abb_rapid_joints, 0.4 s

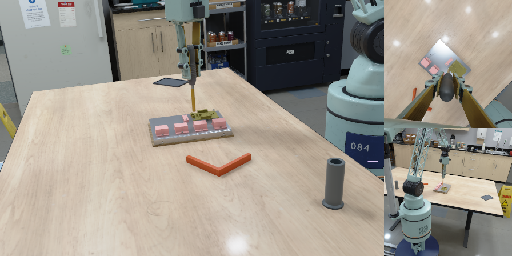R joints 65 19 120 1 41 -136, 289 -539 206, 1 0 -100, -94 33 -1, 31. Torso joints 5. Base. Camera 1488 57 550, -83 -42 -38, -43 90 -6
MoveAbsJ [64.6,19.4,119.8,1.1,41.1,-135.9], vmax, fine, tool0;
g_MoveTo 30.6;
Set_torso [5.4];
Set_base [0.0,0.0,0.0];

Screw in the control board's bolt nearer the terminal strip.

MoveAbsJ [64.5,20.3,120.7,1.1,39.4,-135.4], vmax, fine, tool0;
g_MoveTo 0.5;
Set_base [0.1,0.1,0.0];
